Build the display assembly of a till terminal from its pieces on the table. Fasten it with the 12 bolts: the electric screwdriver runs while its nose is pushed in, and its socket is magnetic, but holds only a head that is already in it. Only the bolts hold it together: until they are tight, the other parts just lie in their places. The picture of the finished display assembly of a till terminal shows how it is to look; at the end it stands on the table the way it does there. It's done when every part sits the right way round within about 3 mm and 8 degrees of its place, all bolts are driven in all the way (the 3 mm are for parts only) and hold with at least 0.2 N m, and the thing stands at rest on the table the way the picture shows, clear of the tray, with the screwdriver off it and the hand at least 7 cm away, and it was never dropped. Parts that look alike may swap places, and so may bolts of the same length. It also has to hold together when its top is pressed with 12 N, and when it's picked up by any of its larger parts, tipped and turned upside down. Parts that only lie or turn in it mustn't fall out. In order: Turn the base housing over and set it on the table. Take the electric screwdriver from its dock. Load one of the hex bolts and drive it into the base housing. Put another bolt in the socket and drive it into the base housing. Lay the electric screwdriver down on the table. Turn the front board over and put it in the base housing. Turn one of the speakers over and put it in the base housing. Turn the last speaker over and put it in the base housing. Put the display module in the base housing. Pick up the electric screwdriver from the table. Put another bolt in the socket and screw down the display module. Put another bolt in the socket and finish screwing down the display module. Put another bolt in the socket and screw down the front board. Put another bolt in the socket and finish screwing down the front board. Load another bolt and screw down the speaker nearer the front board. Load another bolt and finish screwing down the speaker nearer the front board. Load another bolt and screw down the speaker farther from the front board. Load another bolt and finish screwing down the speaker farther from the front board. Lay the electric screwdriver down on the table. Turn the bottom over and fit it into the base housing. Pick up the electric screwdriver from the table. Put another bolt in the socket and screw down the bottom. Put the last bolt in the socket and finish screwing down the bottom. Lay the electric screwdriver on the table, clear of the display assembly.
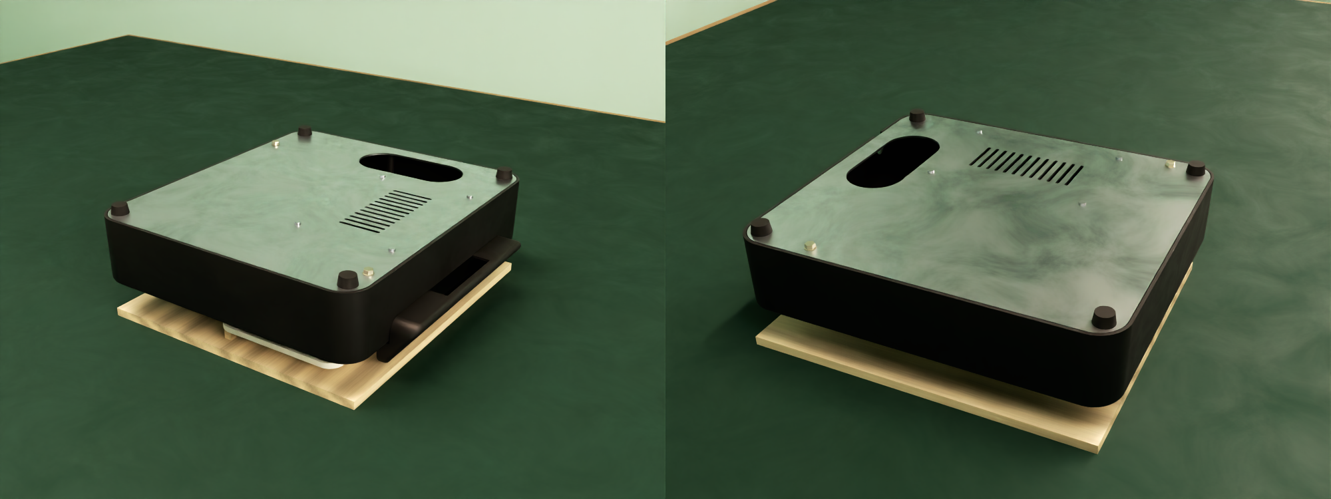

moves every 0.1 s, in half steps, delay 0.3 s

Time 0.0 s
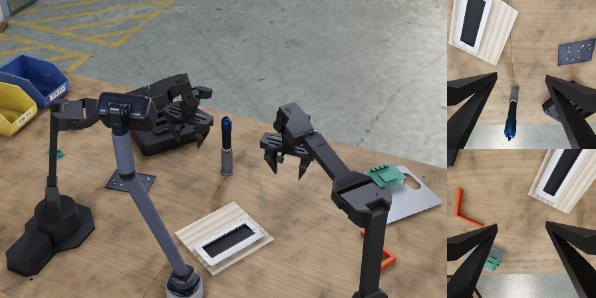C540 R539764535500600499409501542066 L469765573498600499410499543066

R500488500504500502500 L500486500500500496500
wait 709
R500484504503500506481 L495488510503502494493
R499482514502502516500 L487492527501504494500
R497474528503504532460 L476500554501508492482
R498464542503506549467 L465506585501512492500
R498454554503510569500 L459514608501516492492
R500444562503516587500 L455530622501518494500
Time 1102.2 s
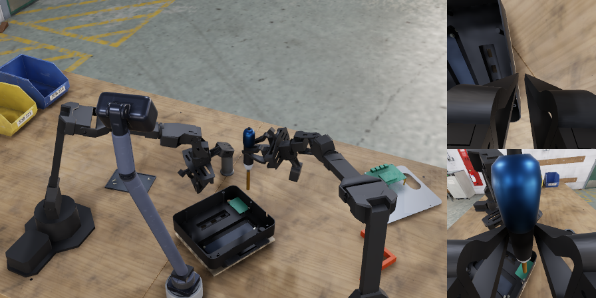C540 R512756561410529533534501594029 L473800561498600497455502590008

R504422541 L404514555501608490500
R503426534 L404514555501608490500
R503432528 L402514556501608492500
R503434526 L402512554503608492500
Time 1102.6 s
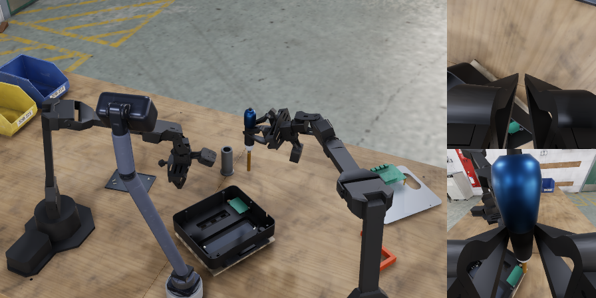C540 R512746569410528533535500594029 L458804569499600497514503599008

R504440522 L400514554503610492500
R504454519 L400516556503610490500
R505468513 L400518556503608492500
R503474506506500503500 L404520556503606492500
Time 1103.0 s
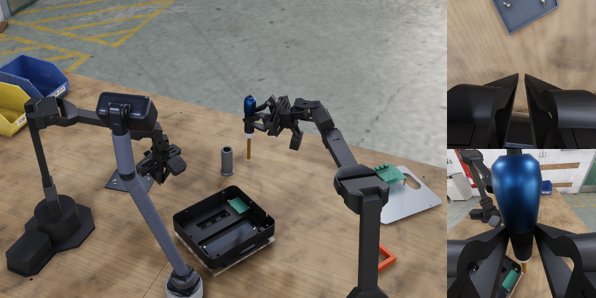C540 R513739574410528533534500594029 L442809578499600497572503569008

L408518551503600492500
L419516546503590492500
L431516541503576494500
L447526531500556496500
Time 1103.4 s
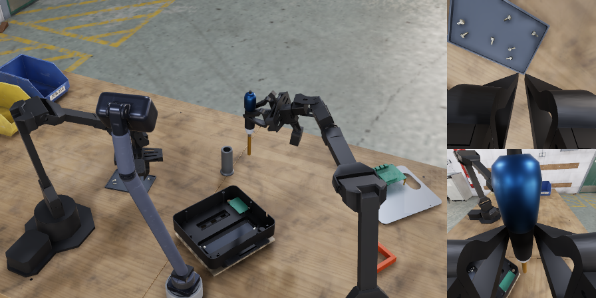C540 R513739577410529533534499594029 L426813587499600497600501510008

L462534522500538498500
L477536512500520498500
L488534503
L496522500500502500500
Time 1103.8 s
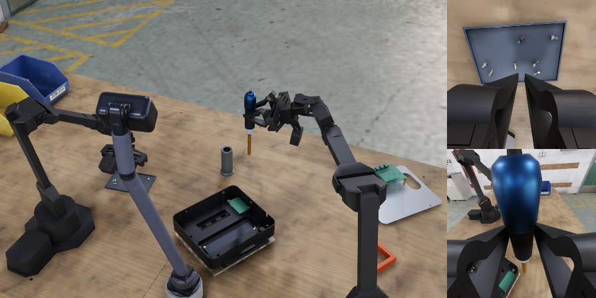C540 R513739577410529533534499594029 L415817593500600497594499466008

hold
hold
hold
hold
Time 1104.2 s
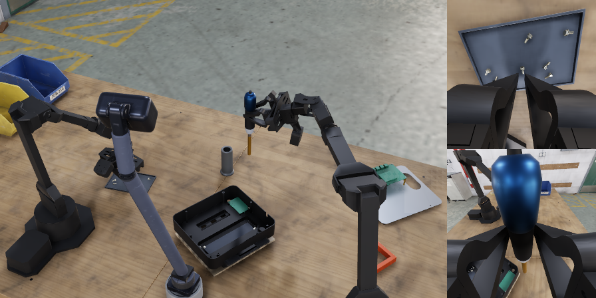C540 R513739577410529533534499594029 L412822594500600496592499461008

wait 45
L502498502
hold
hold
hold
hold
hold
hold
hold
hold
hold
hold
hold
hold
hold
hold
hold
hold
R501466492 L502500502502494500500
R501460488 L504504502502488500500
L506508503502478500500
L506512503502474500500
